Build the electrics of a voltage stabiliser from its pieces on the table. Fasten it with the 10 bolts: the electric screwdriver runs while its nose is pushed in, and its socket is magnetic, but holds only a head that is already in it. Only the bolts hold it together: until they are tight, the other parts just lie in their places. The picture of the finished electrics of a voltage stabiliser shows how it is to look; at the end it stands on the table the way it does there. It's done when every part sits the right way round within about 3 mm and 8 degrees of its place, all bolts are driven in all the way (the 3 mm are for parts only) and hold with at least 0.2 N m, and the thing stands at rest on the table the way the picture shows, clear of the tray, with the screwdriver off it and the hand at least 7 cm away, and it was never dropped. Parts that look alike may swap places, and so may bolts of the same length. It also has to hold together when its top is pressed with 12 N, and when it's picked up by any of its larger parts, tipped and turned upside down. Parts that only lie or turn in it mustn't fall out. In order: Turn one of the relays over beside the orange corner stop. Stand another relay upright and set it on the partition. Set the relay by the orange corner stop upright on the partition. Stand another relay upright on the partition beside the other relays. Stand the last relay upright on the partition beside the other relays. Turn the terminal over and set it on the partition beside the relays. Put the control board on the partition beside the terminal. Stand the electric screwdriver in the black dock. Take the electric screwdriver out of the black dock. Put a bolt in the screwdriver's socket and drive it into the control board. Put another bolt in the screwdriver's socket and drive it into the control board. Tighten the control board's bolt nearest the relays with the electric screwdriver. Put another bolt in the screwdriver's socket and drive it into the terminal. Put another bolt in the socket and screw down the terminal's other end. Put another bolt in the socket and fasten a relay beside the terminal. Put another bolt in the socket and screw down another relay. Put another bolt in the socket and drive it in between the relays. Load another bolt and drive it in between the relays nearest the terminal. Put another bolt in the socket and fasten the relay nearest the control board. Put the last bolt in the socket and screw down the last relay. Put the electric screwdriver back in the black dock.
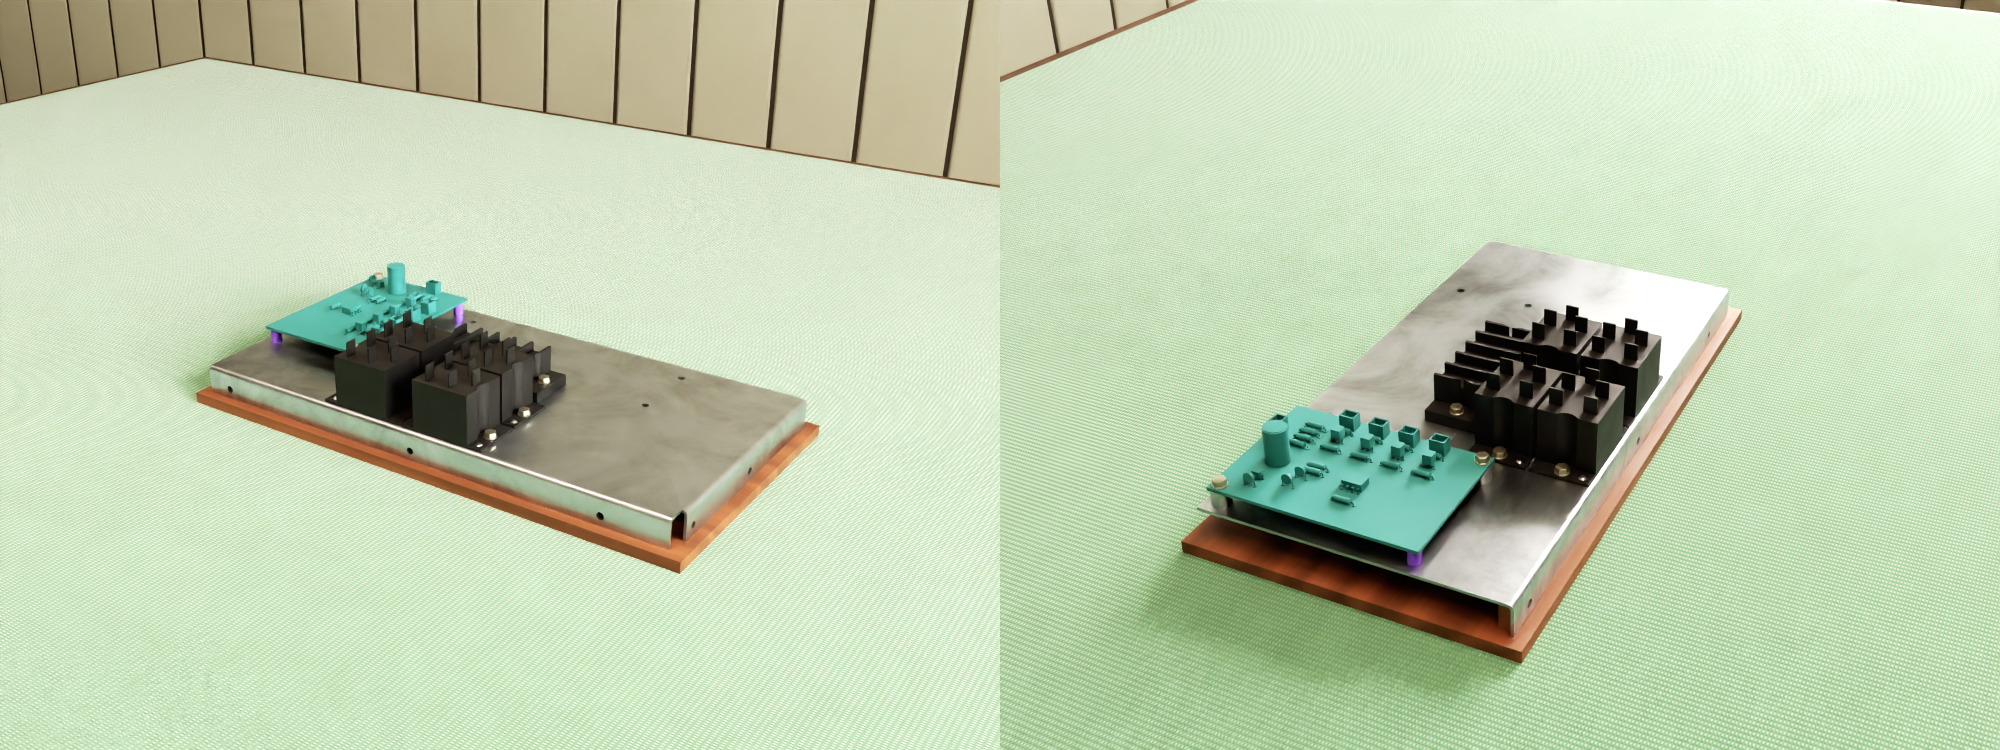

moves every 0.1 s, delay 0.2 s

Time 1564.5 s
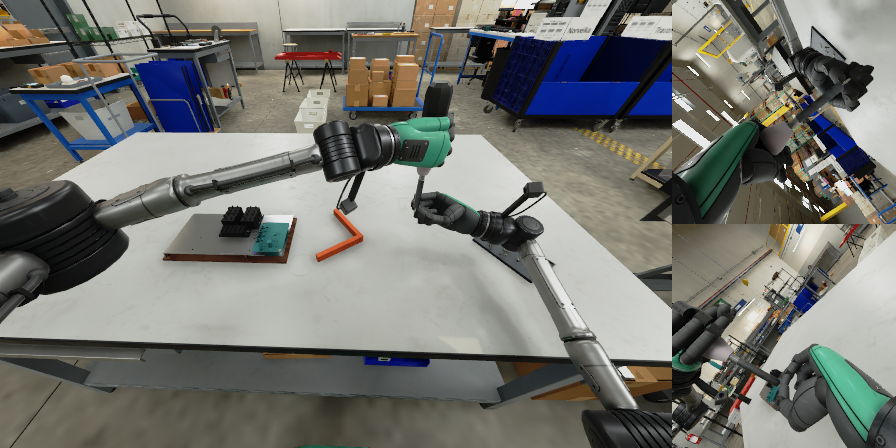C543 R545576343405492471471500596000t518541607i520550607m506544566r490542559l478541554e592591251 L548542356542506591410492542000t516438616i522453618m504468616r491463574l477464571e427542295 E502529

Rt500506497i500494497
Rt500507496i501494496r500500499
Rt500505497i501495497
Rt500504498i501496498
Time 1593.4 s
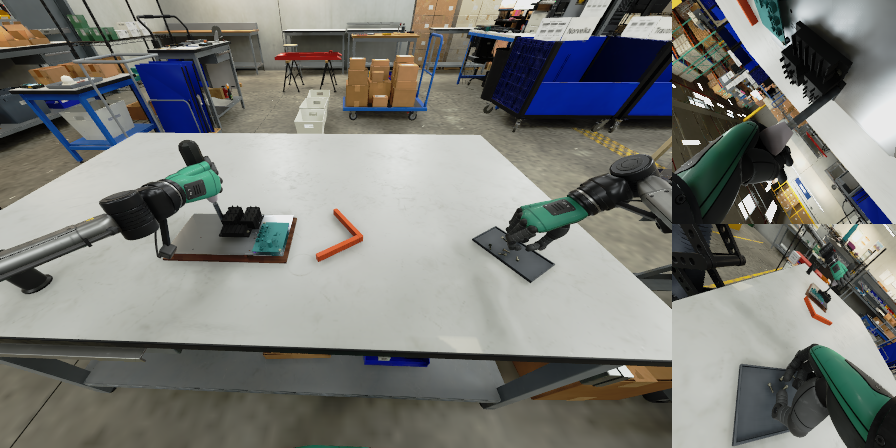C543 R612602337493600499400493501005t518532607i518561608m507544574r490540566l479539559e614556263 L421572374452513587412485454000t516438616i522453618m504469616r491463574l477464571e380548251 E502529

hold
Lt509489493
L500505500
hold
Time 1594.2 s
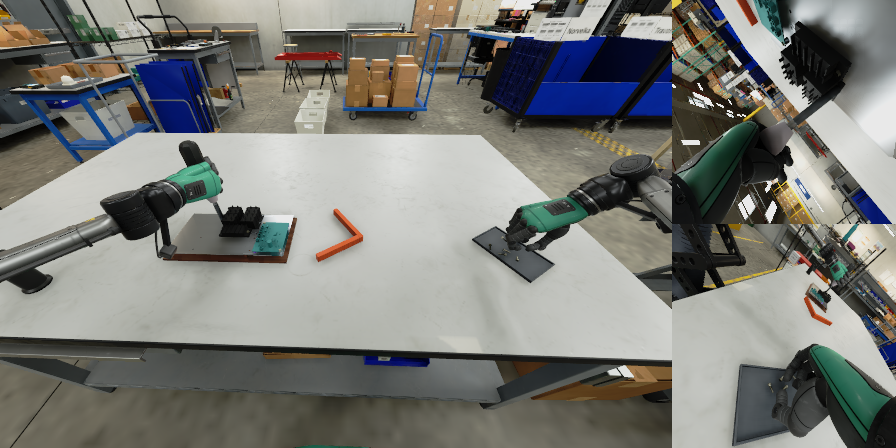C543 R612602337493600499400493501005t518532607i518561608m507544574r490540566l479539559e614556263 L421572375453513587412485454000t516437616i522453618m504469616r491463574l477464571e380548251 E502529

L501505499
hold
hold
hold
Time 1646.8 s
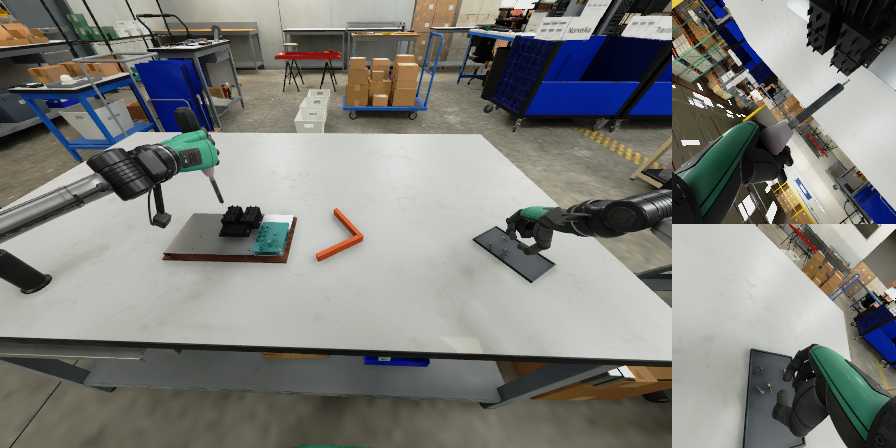C543 R610601341499600502499498600005t517532607i518561608m506543574r490540566l478539559e626558232 L421559382453514587412484455000t516438616i522453618m504469616r490463573l477464571e383546257 E502529

L500504499
L500505499
L500504499
L501504498
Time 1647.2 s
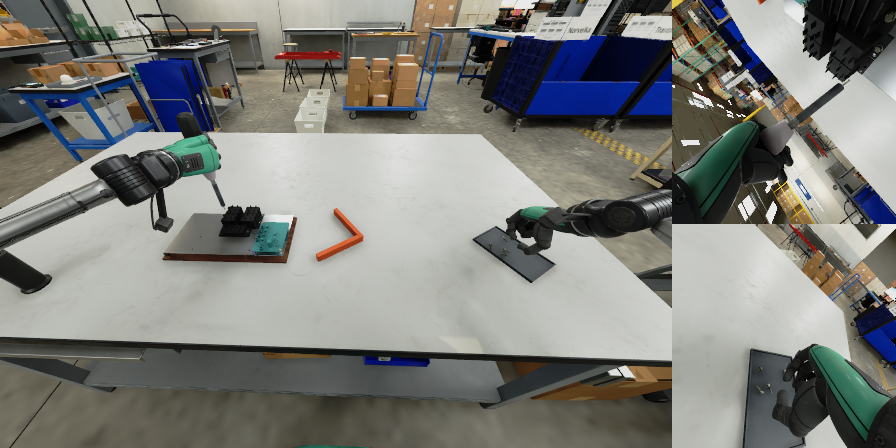C543 R610601341499600502499498600005t517532607i518561608m506543574r490540566l478539559e626558233 L422562382453514587412484455000t516438616i522453618m504469616r490463573l477464571e383547256 E502529

L501504498
L501504499
L501504499
L501504499
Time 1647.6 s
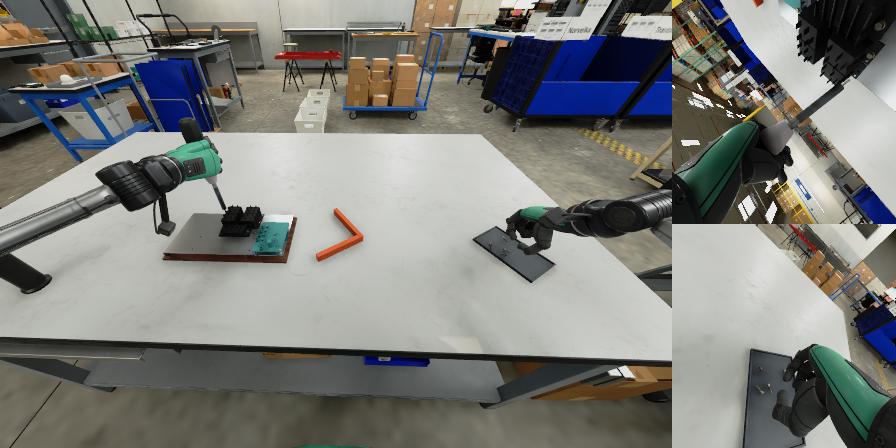C543 R610601341499600502499498600005t517532607i518561608m506543574r490540566l478539559e626558233 L422564381453514587412484455000t516438616i522453618m504469616r490463573l477464571e383548256 E502529

L502504499
L502503499
L502502498
L501501498
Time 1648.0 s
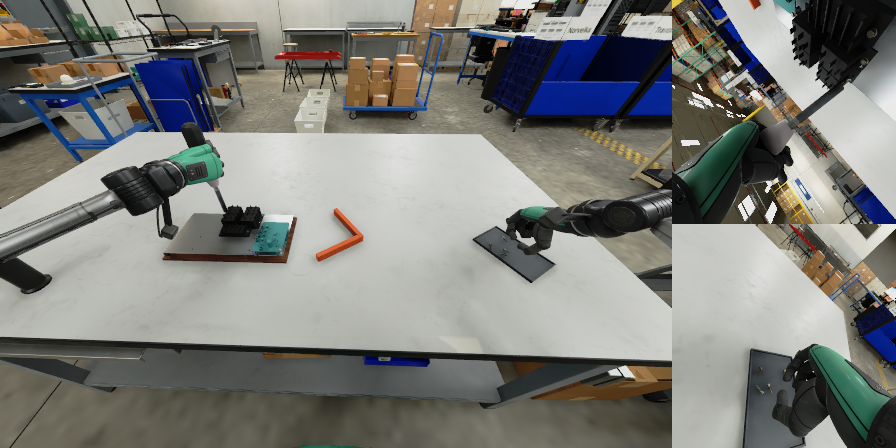C543 R610601341500600502499498600005t517532607i518561608m506543574r490540566l478539559e626558233 L422566382453514587412484455000t516438616i522453618m504469616r490463573l477464571e383549256 E502529

L501501499
hold
L501500499
hold
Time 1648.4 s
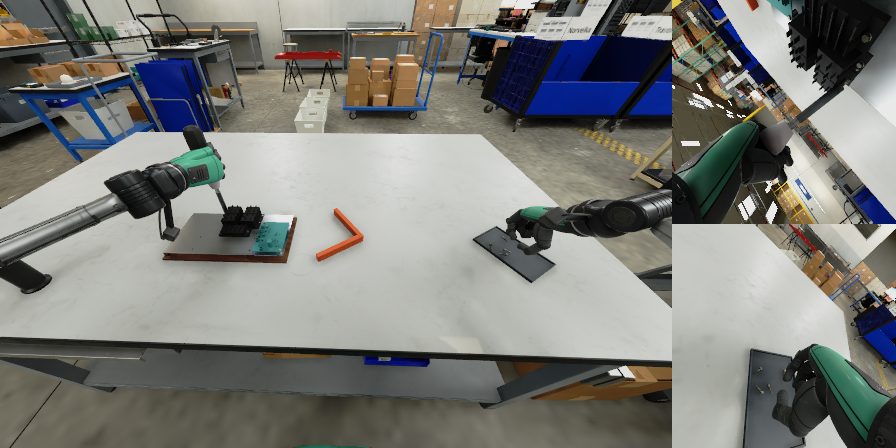C543 R610601341500600502499498600005t517532607i518561608m506543574r490540566l478539559e626558232 L422567381453513587412484455000t516438616i522453618m504469616r490463573l477464570e383549256 E502529

L500500499
Le500497501
hold
L500500498
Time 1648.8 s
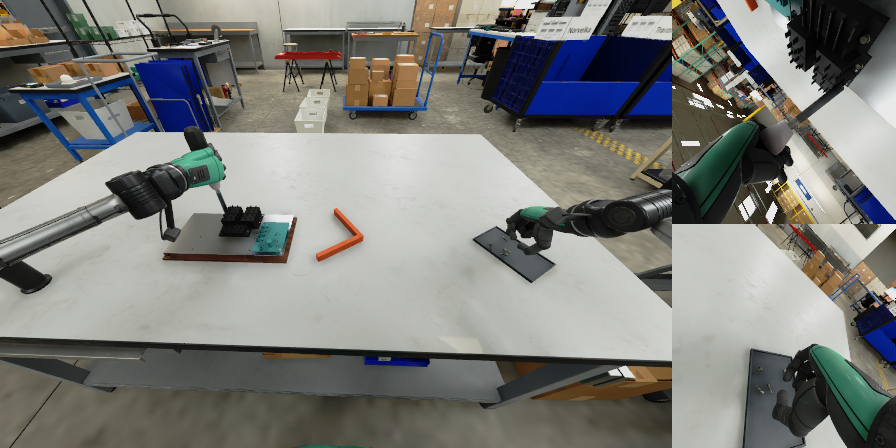C543 R610601341500600502499498600005t517532607i518561608m506543574r490540566l478539559e626558232 L422568382453513587412484455000t516438616i522453618m504469616r490463573l477464570e383549256 E502529

R500500499
L500499499
R500499500
hold
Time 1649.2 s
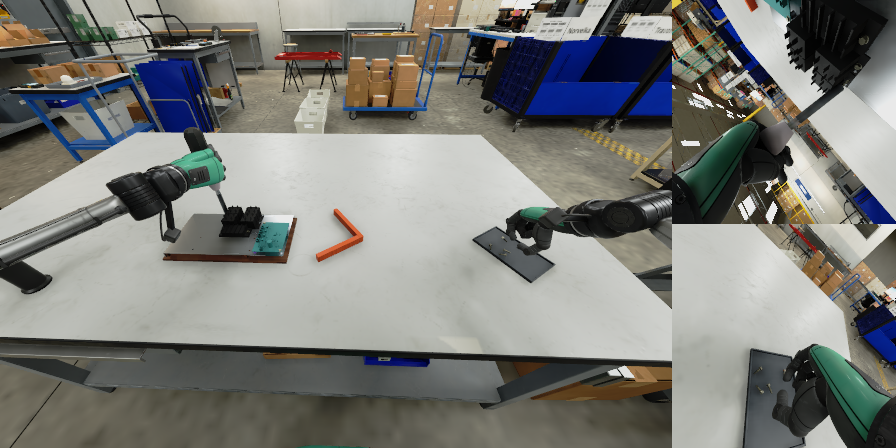C543 R610601341499600502499498600005t517532607i518561608m506543574r490540566l478539559e626558233 L422568382453513587412484455000t516438616i522453618m504469616r490463573l477464570e383549256 E502529

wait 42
Lm499501499
hold
hold
Lm500499500
hold
hold
hold
hold
hold
Lm500499501
hold
hold
hold
hold
hold
hold
hold
hold
hold
hold
hold
hold
hold
hold
hold
hold
hold
hold
hold
hold
hold
hold
hold
hold
hold
hold
L501498499
L501499499m500499502
L501499500
L501499501m500499501
hold
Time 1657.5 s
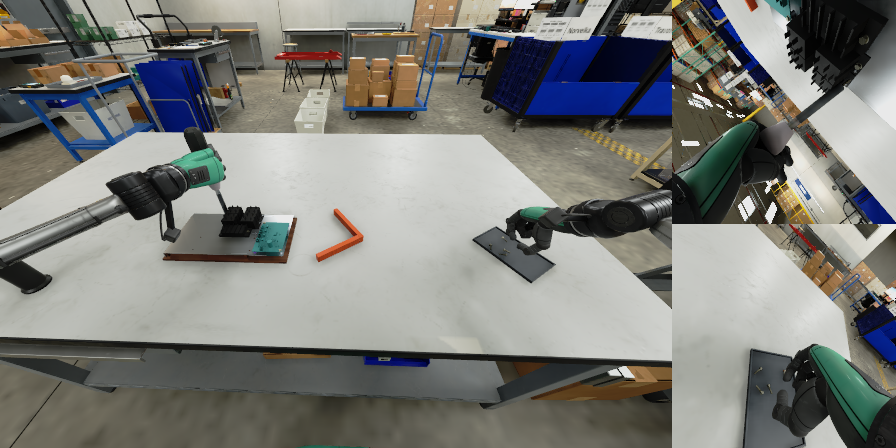C543 R610601341500600502499498600005t517532607i518561608m506543574r490540566l478539559e626558233 L422568382453513587412484455000t516438616i522453618m504468616r490463573l477464570e383549256 E502529

L501500500
L500500499
hold
L499499499
L500499498
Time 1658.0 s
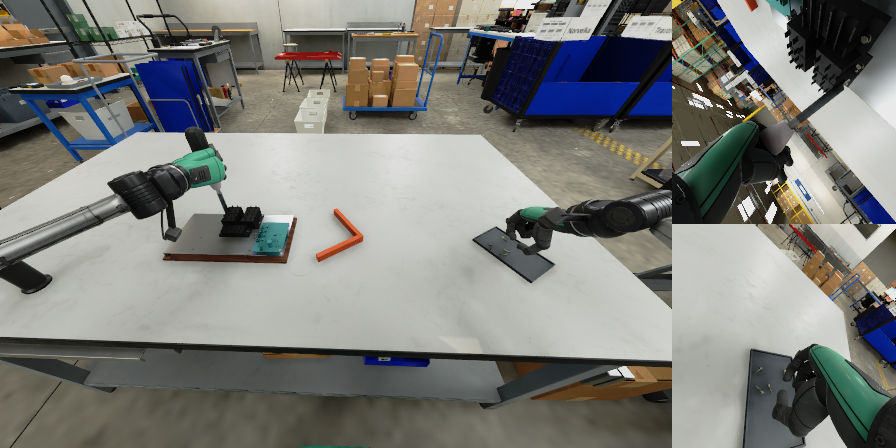C543 R610601341500600502499498600005t517532607i518561608m506543574r490540566l478539559e626558233 L422568382453514587412484455000t516438616i522453618m504468616r490463573l477464570e383549257 E502529

hold
L501500498
L502499499
hold
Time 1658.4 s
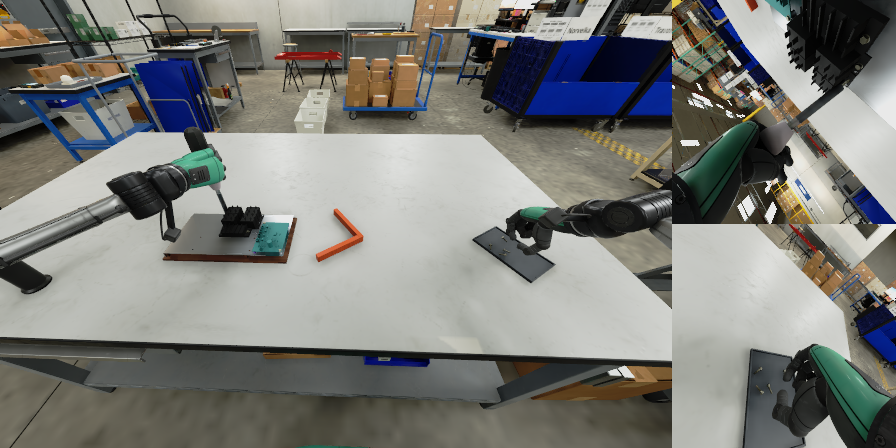C543 R610601341499600502499498600005t517532607i518561608m506543574r490540566l478539559e626558233 L422568382453514587412484455000t516438616i522453618m504468616r490463573l477464570e383549256 E502529

L502499500
L501499500
hold
hold
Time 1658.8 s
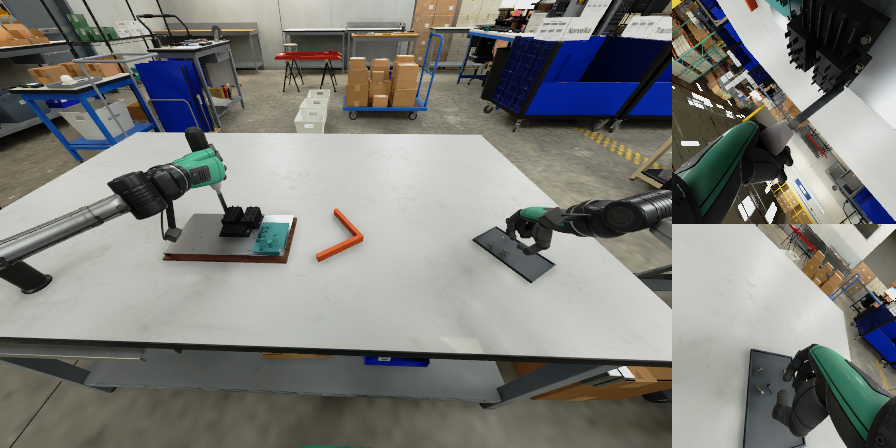C543 R610601341500600502499498600005t517532607i518561608m506543574r490540566l478539559e626558233 L422568382453514587412484455000t516438616i522453618m504468616r490463573l477464570e383549256 E502529

L500499499
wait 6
Le504518497
hold
hold
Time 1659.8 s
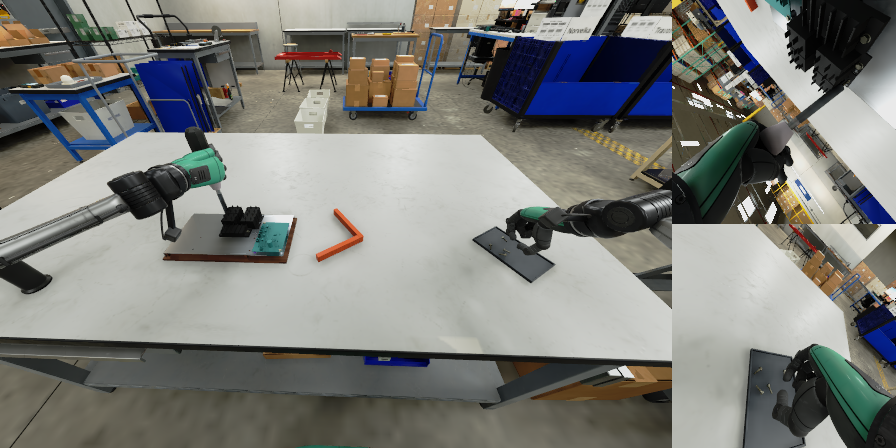C543 R610601341499600502499498600005t517532607i518561608m506543574r490540566l478539559e626558233 L422568382453514587412484455000t516438616i522453618m504468616r490463573l477464570e383549256 E502529

hold
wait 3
Lm501500500
hold
Lm500501499
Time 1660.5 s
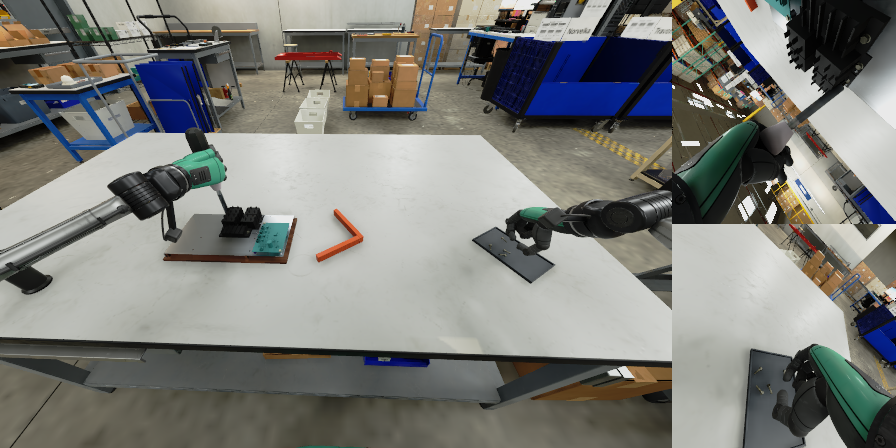C543 R610601341499600502499498600005t517532607i518561608m506543574r490540566l478539559e626559233 L422569382453513587412484455000t516438616i522453618m504469616r490463573l477464570e384554256 E502529

Lm499502498
hold
Lm499500500
Lm500499501
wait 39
Lm500499501
hold
hold
hold
hold
hold
hold
hold
hold
hold
hold
hold
hold
hold
hold
hold
hold
hold
hold
hold
hold
hold
hold
L500499499
L500499500
L499500500
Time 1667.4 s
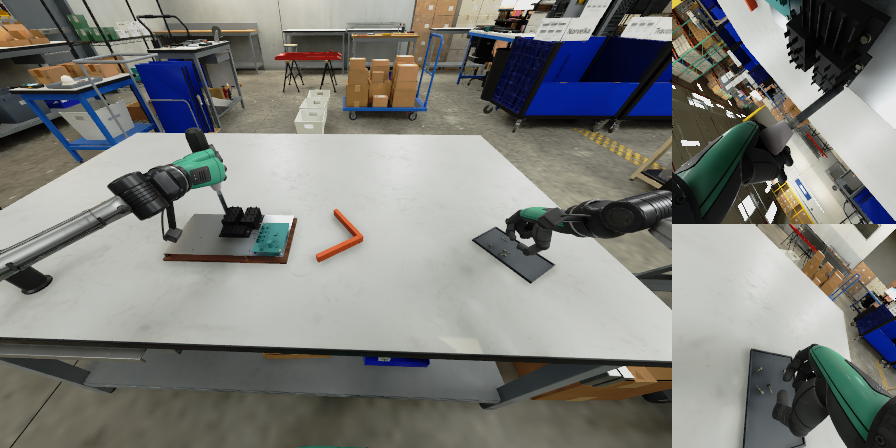C543 R610601341499600502499498600005t517532607i518561608m506543574r490540566l478539559e626559233 L422569382453513587412484455000t516438616i522453618m504469616r490463573l477464570e384554256 E502529

hold
L499499498
L500499498
L500500497
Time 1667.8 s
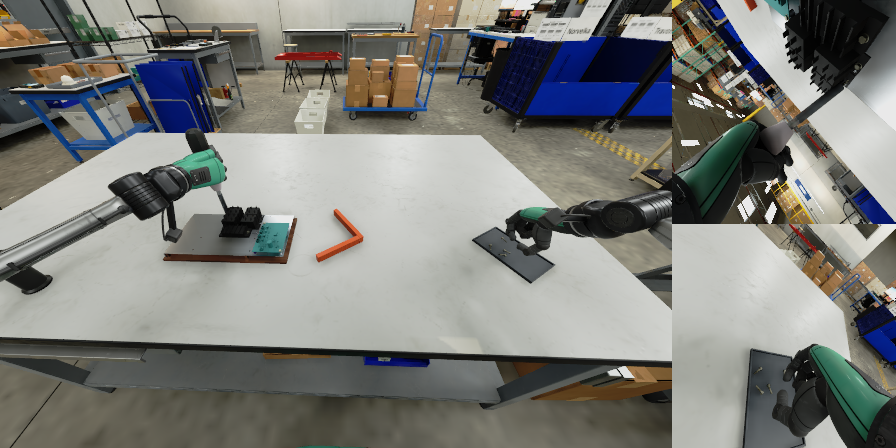C543 R610601341499600502499498600005t517532607i518561608m506543574r490540566l478539559e626559233 L422569382453514587412484455000t516438616i522453618m504469616r490463573l477464570e384554256 E502529

L501500498
L502500499
hold
L502500500
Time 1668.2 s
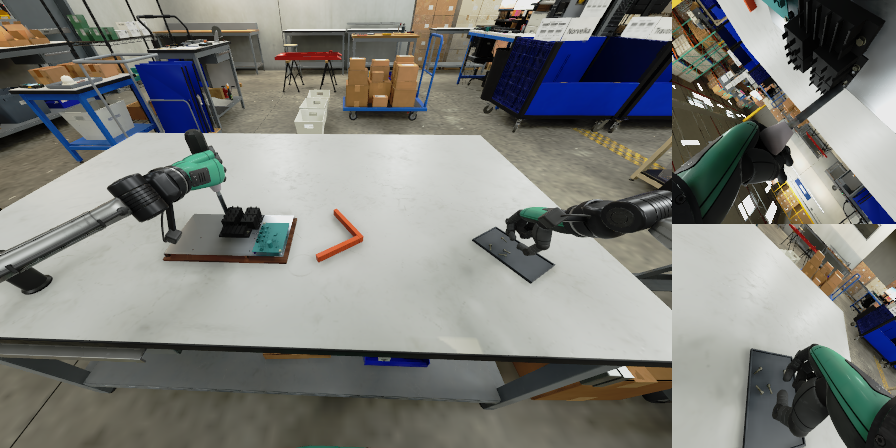C543 R610601341499600502499498600005t517532607i518561608m506543574r490540566l478539559e626559233 L422569382453513587412484455000t516438616i522453618m504469616r490463573l477464570e384554255 E502529

L501500500
L501500500
L500499500
L499499500
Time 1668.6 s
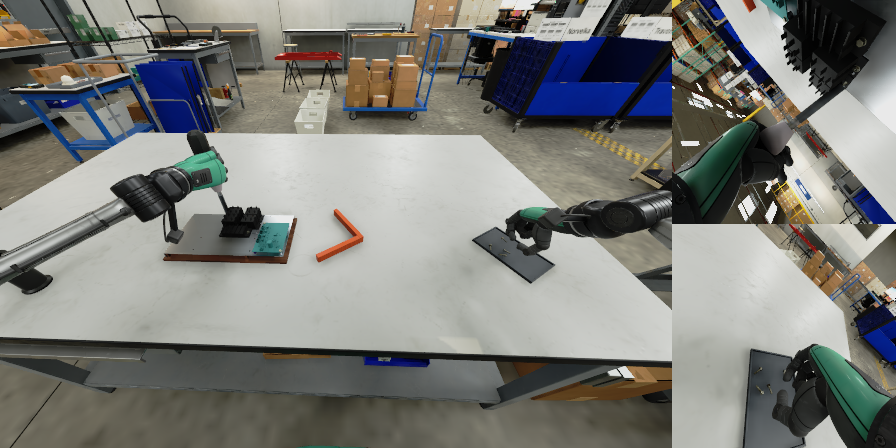C543 R610601341500600502499498600005t517532607i518561608m506543574r490540566l478539559e626559233 L422570382453513587412484455000t516438616i522453618m504469616r490463573l477464570e385555256 E502529

L499499499
L500500498
hold
hold
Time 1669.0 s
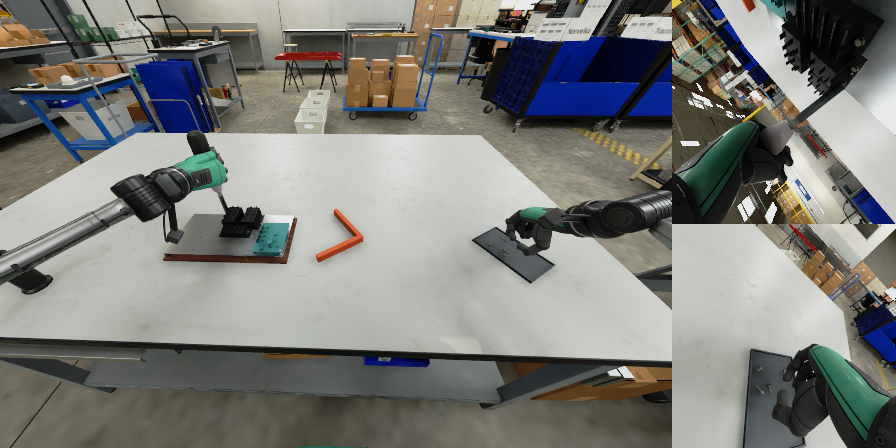C543 R610601341499600502499498600005t517532607i518561608m506543574r490540566l478539559e626559233 L422570382453514587412484455000t516438616i522453618m504469616r490463573l477464570e385555256 E502529

L500500499
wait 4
Le503512499
hold
hold
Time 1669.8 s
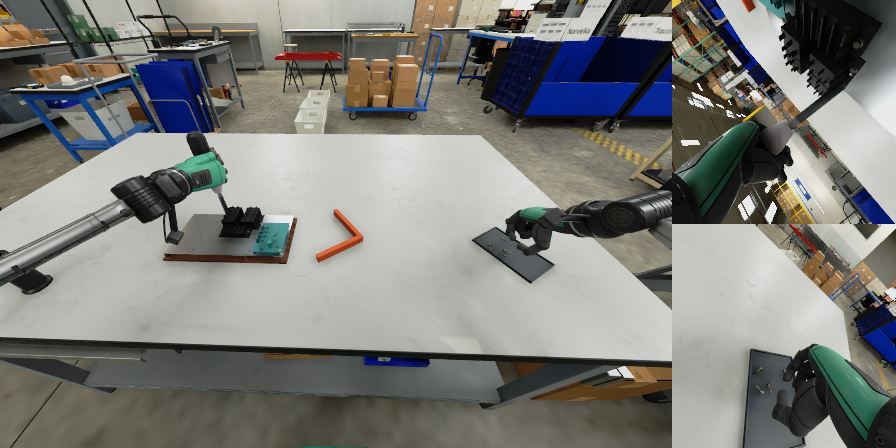C543 R610601341499600502499498600005t517532607i518561608m506543574r490540566l478539559e626559233 L422570382453514587412484455000t516438616i522453618m504469616r490463573l477464570e385555256 E502529

hold
L501501499
L501503499
L500505499
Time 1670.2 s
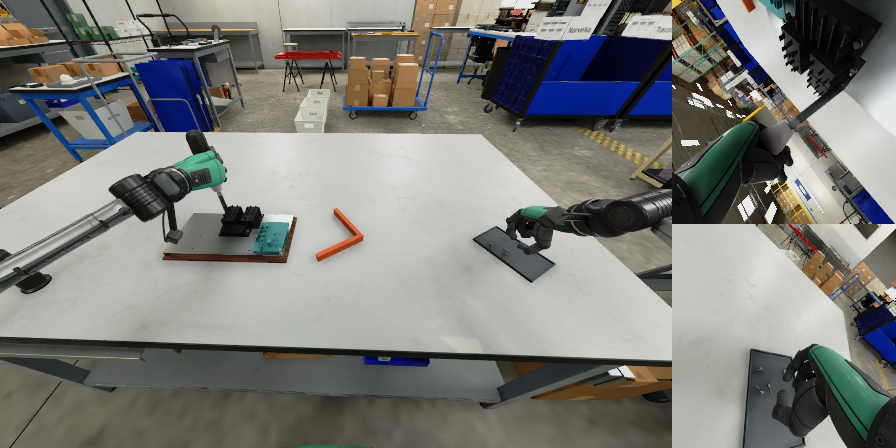C543 R610601341499600502499498600005t517532607i518561608m506543574r490540566l478539559e626558233 L422570382453514587412484455000t516438616i522453618m504469616r490463573l477464570e385558255 E502529

L500505499
L500505499
L501505499
L501506499
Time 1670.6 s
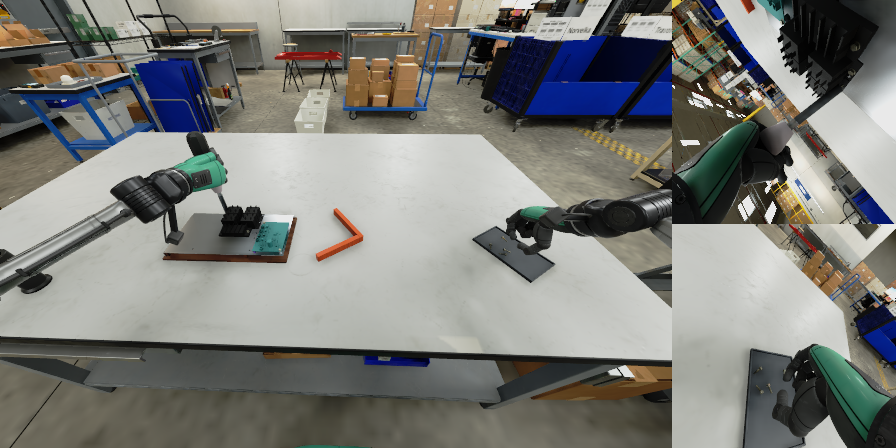C543 R610601341499600502499498600005t517532607i518561608m506543574r490540566l478539559e626558233 L422571382453514587412484455000t516438616i522453618m504469616r490463573l477464570e385558255 E502529

hold
hold
hold
hold
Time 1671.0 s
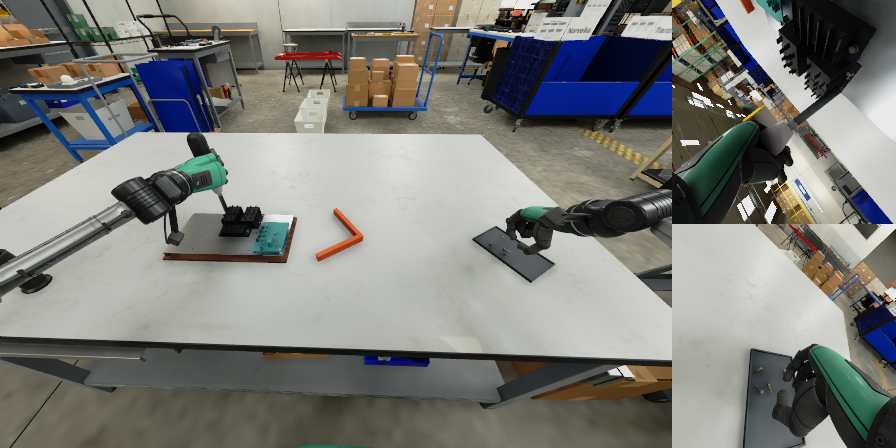C543 R610601341499600502499498600005t517532607i518561608m506543574r490540566l478539559e626558233 L422571382453514587412485455000t516438616i522453618m504469616r490463573l477464570e386559255 E502529

hold
hold
L501505499
hold
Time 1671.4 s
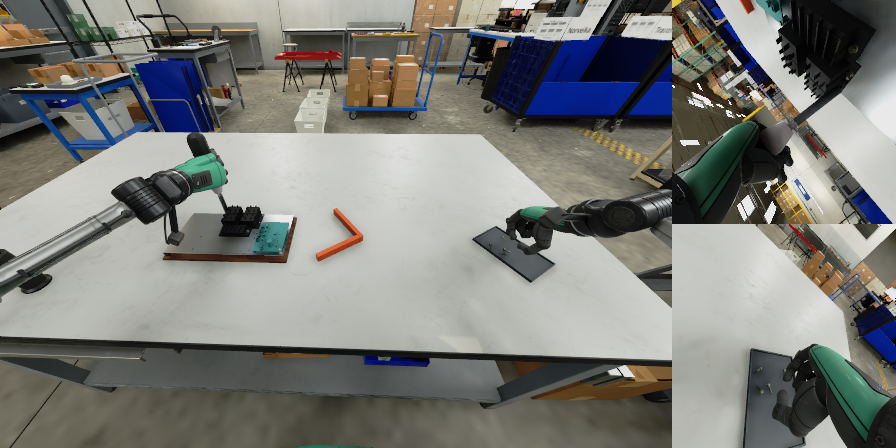C543 R610601341499600502499498600005t517532607i518561608m506543574r490540566l478539559e626558233 L422571382453514587412485455000t516438616i522453618m504469616r490463573l477464570e386559255 E502529

hold
hold
hold
hold
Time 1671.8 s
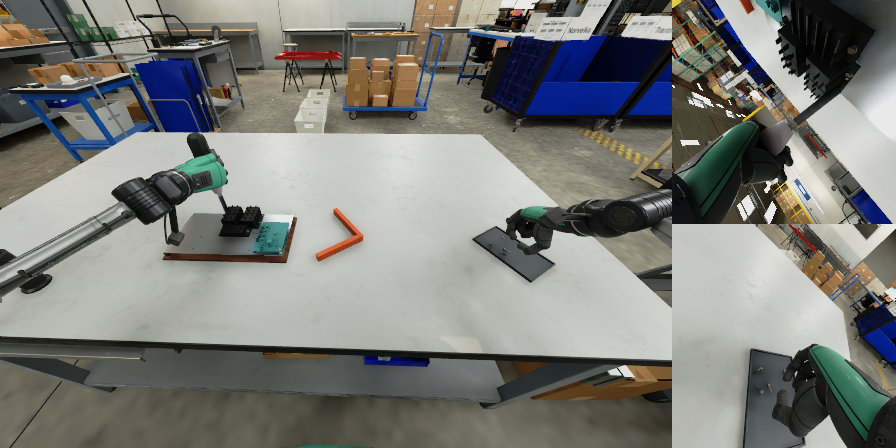C543 R610601341499600502499498600005t517532607i518561608m506543574r490540566l478539559e626558233 L422571382453514587412485455000t516438616i522453618m504469616r490463573l477464570e386559255 E502529

L501505500
hold
hold
hold
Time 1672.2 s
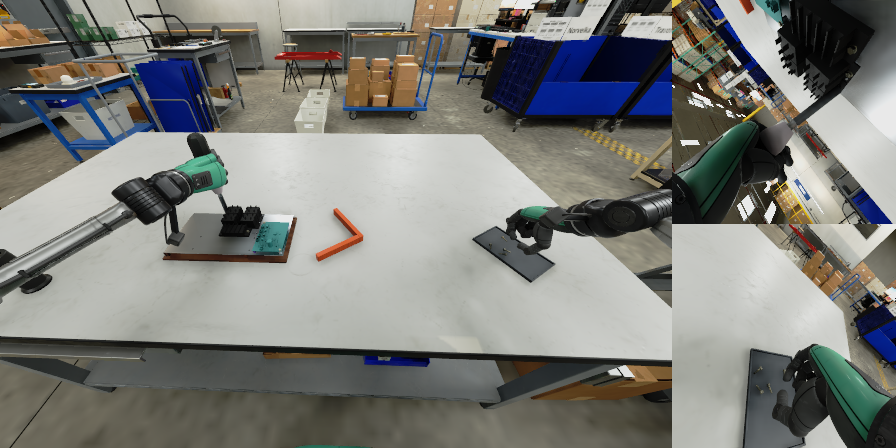C543 R610601341499600502499498600005t517532607i518561608m506543574r490540566l478539559e626558233 L422572382453514587412485455000t516438616i522453618m504469616r490463573l477464570e386559255 E502529

hold
L501505499
hold
hold
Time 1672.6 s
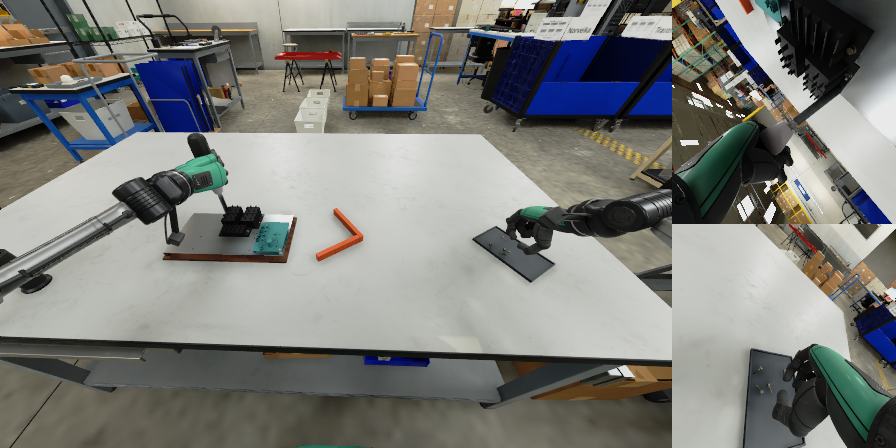C543 R610601341499600502499498600005t517532607i518561608m506543574r490540566l478539559e626558233 L422572382453514587412484455000t516438616i522453618m504469616r490463573l477464570e386559255 E502529

hold
hold
hold
hold
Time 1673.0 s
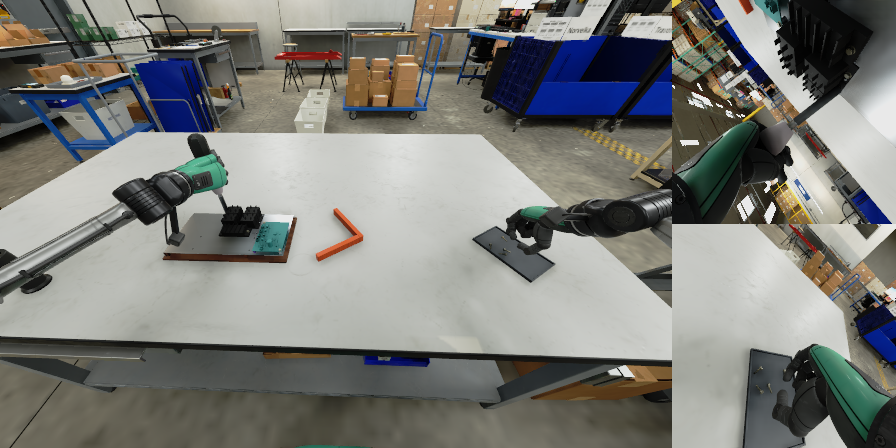C543 R610601341499600502499498600005t517532607i518561608m506543574r490540566l478539559e626558233 L422572382453514587412484455000t516438616i522453618m504469616r490463573l477464570e386559255 E502529

L501505499
hold
R500500500
hold
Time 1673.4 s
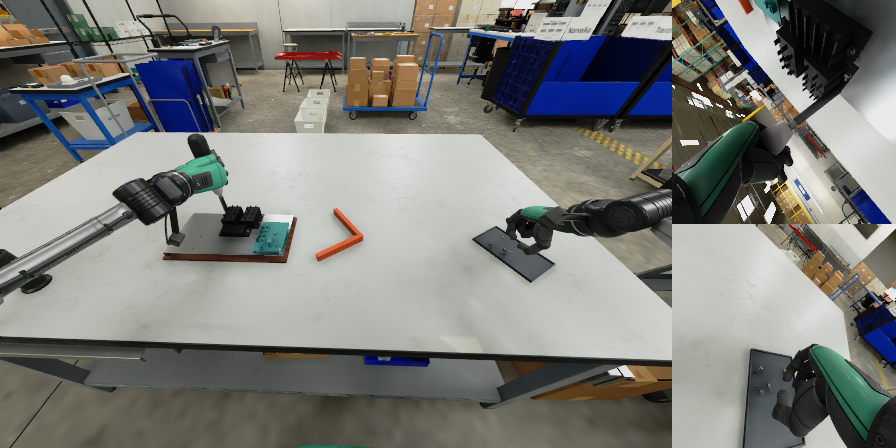C543 R610601341499600502499498600005t517532607i518561608m506543574r490540566l478539559e626558233 L422572382453514587412485455000t516438616i522453618m504469616r490463573l477464570e386559255 E502529

hold
L501505499
hold
hold
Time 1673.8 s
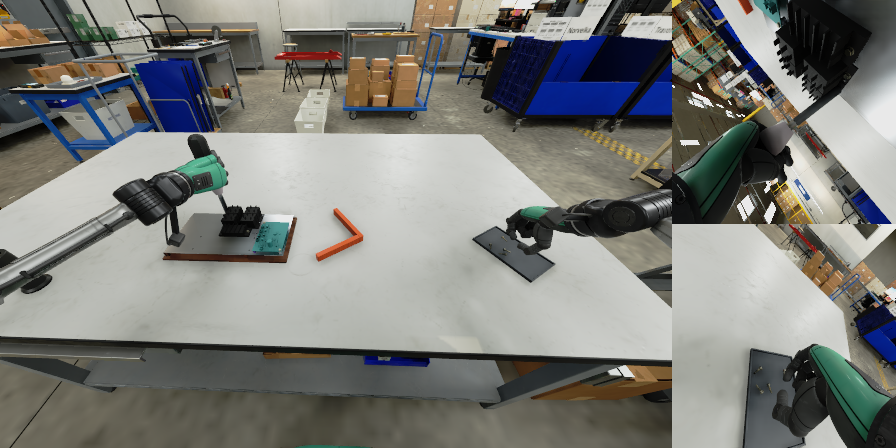C543 R610601341499600502499498600005t517532607i518561608m506543574r490540566l478539559e626558233 L422572382453514587412485455000t516438616i522453618m504469616r490463573l477464570e386559255 E502529

hold
L501505500r500497492
hold
hold
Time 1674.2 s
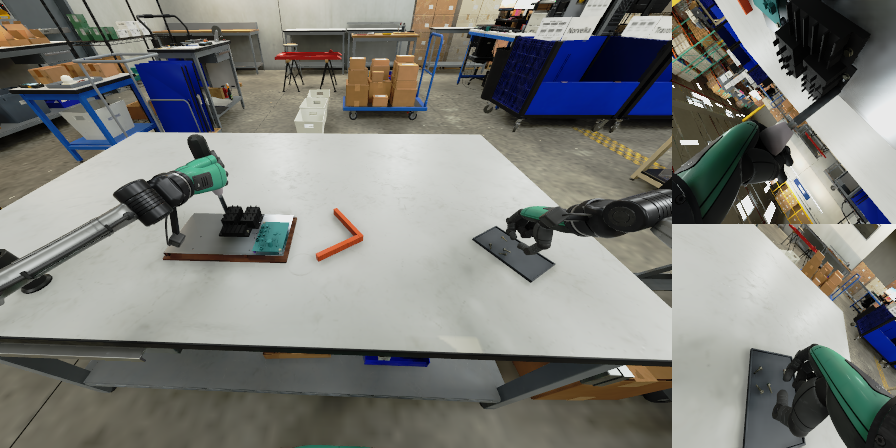C543 R610601341499600502499498600005t517532607i518561608m506543574r490540566l478539559e626558233 L422572382452514587412485454000t516438616i522453618m504469616r490464573l477464570e386559255 E502529

hold
hold
hold
hold
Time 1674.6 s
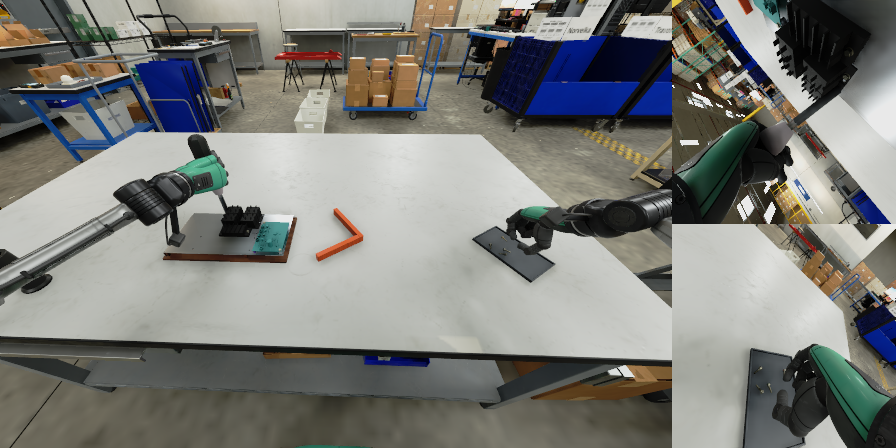C543 R610601341499600502499498600005t517532607i518561608m506543574r490540566l478539559e626558233 L422572382453514587412485455000t516438616i522453618m504469616r490464573l477464570e386559255 E502529

hold
Le506514497
hold
hold
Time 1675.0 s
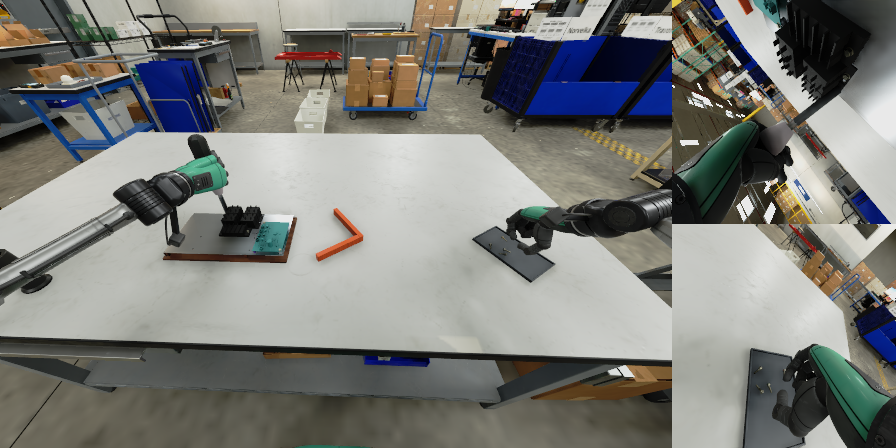C543 R610601341499600502499498600005t517532607i518561608m506543574r490540566l478539559e626558233 L422572382453514587412485455000t516438616i522453618m504469616r490464573l477464570e386559255 E502529

hold
hold
hold
hold
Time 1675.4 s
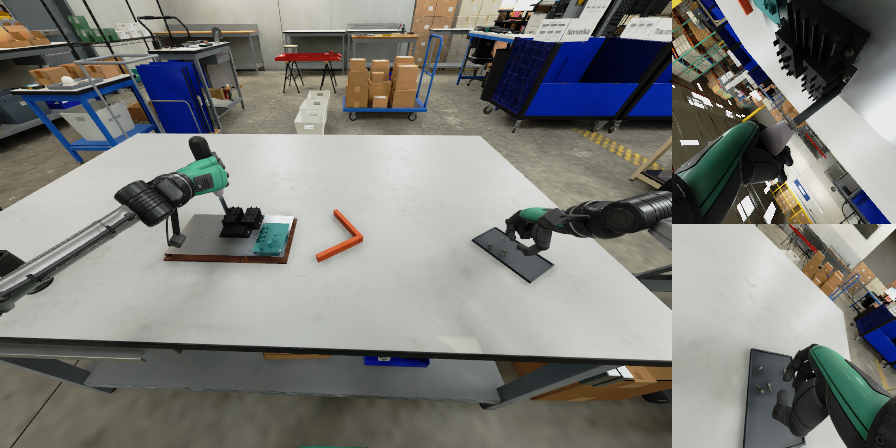C543 R610601341499600502499498600005t517532607i518561608m506543574r490540566l478539559e626559233 L422573383453514587412485455000t516438616i522453618m504469616r490464573l477464570e387562255 E502529

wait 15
Lm500500499
hold
Lm500500501
hold
hold
Lm500500499
hold
hold
Lm500500501
hold
hold
hold
Lm500500499
hold
hold
hold
Lm500500501
hold
hold
hold
hold
hold
hold
Lm500500499
hold
hold
Lm500500501
hold
hold
hold
Lt509489493m499501499
hold
hold
Lm500499501
hold
hold
hold
hold
hold
hold
hold
hold
hold
Lt508490494
hold
hold
hold
hold
hold
R499501500 L501504499
R498506500500501500500 L501502499m500500499
R496511499500503500500 L501499499
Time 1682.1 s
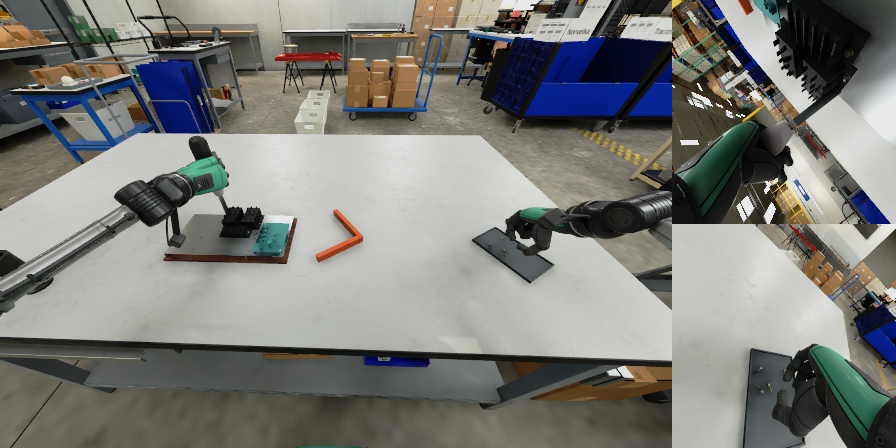C543 R610601341499600502499498600005t517532607i518561608m506543574r490540566l478539559e626559233 L422573383453514587412485455000t516438616i522453618m504469616r490464573l477464570e387562255 E502529

R496513499500503500500 L501495499
R497512499500502500500 L501491499m500499501
R498509499 L501484499
R499506499 L501473499
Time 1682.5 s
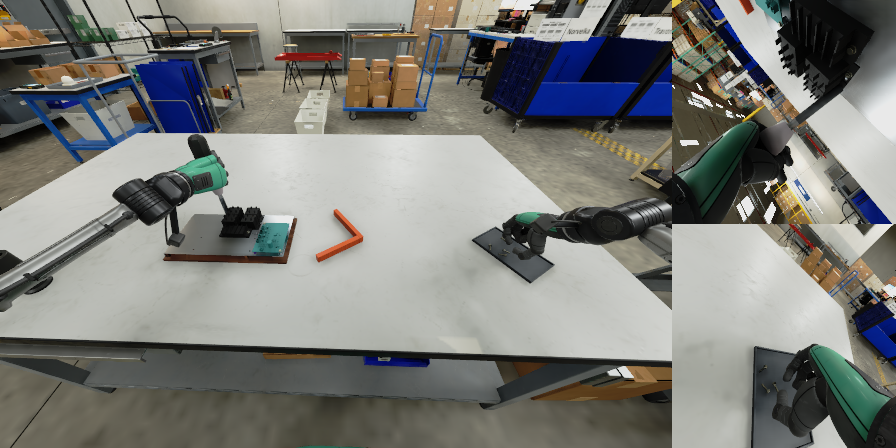C543 R609604340500600502501498600005t517532607i518561608m506543574r490540566l478539559e626560232 L422572382453514587412484455000t516437616i522453618m504469615r490464573l477464570e387562255 E502529

R500503499 L501468498
L501467499
L501465500499499499500
L501462500499498498500
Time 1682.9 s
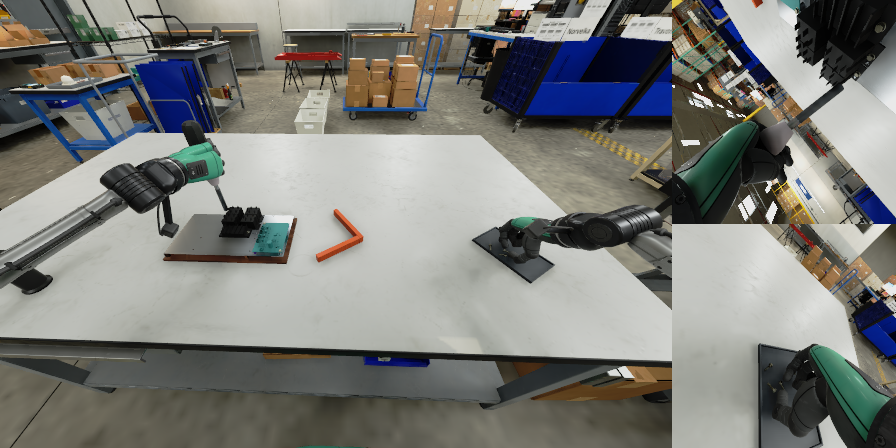C543 R609608340499600502502498600005t517532607i518561608m506543574r490540566l478539559e625561232 L422563382453513587412484455000t516437616i522453618m504469616r491464573l477464570e386558256 E502529

L506456498499497497500
L515455494499497496500
L532465488499496495500
L545481483499496494500
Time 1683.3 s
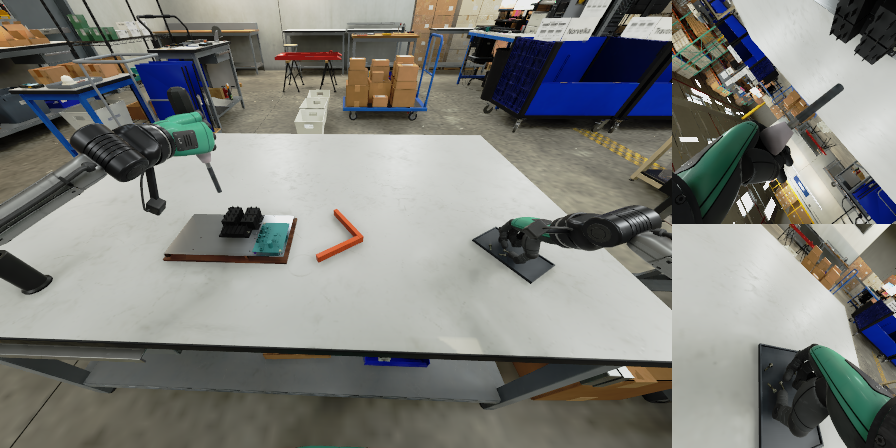C543 R609608340500600502502498600005t517532607i518561608m506543574r490540566l478539559e625561232 L423548382451515586413486453000t516437616i522453618m504469616r491464573l477464570e386553259 E502529

L552492482499495494500
L552495483499495495500
L552497483500495494500e527511527
L551499483500495494500
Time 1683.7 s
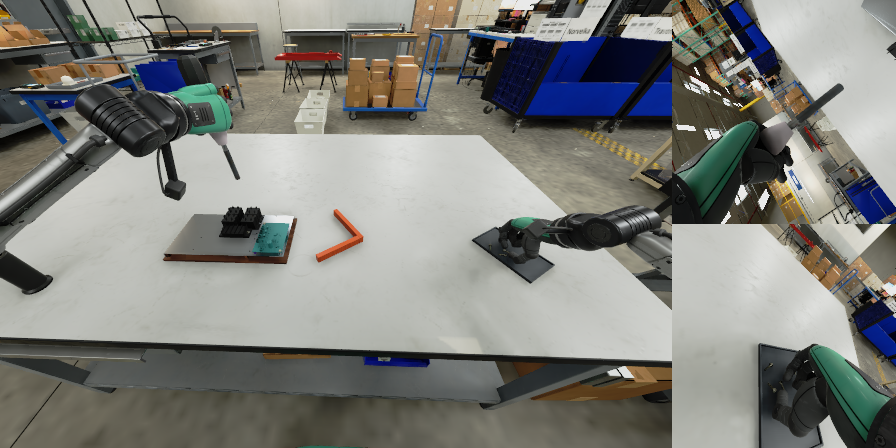C543 R609608340500600502502498600005t517532607i518561608m506543574r490540566l478539559e625561232 L439538376447519583415492448000t516437616i522453618m504469616r491464573l477464570e392556267 E502529

L551499483500494494500
L551498483500494494500
L552498483500495494500
L552499482501495494500
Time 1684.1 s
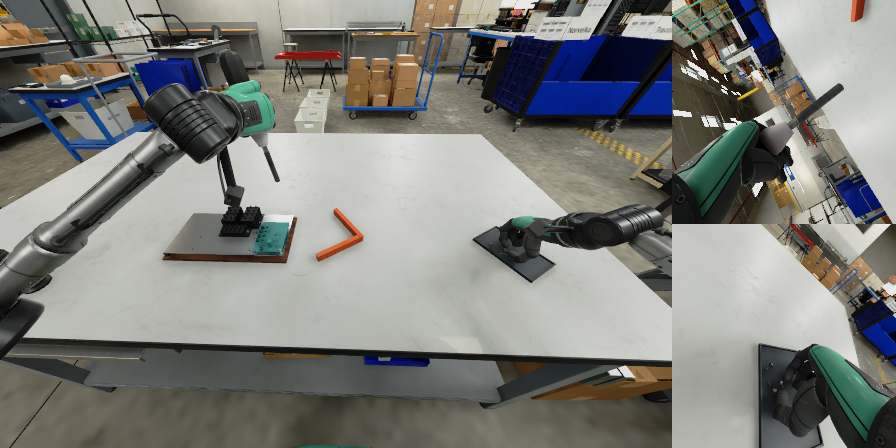C543 R609608340500600502502498600005t517532607i518561608m506543574r490540566l478539559e625561232 L461538369443523579419498442000t516437616i522453618m504469616r491464573l477464570e404560278 E502529

L551499481501495495500
L551499481501495495500
L552498481501495495500
L551498481501496495500m500499501
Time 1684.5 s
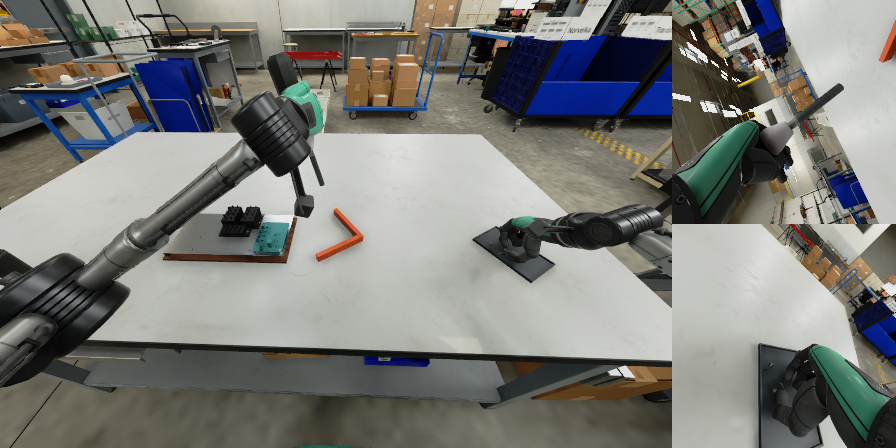C543 R609608340500600502502498600005t517532607i518561608m506543574r490540566l478539559e625561232 L482538361439527575424506436000t516437616i522453618m504469616r491464573l477464570e422563287 E502529

L549499482501496495500
L545500484501496496500e541494506
L540500486501497497500
L534499489501498497500
